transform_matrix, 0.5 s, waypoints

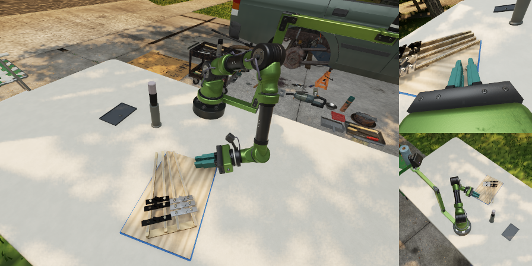R 346 122 23, 41 -85 -33, -90 -44 0, 14. Camera 721 275 562, -66 -29 -69, -47 88 8
matrix: 0.144 -0.899 0.415 0.346 -0.299 -0.439 -0.847 0.122 0.943 -0.002 -0.332 0.023; gripper: 0.014

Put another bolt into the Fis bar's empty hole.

matrix: 0.148 -0.898 0.414 0.346 -0.307 -0.440 -0.844 0.122 0.940 -0.002 -0.341 0.022; gripper: 0.000
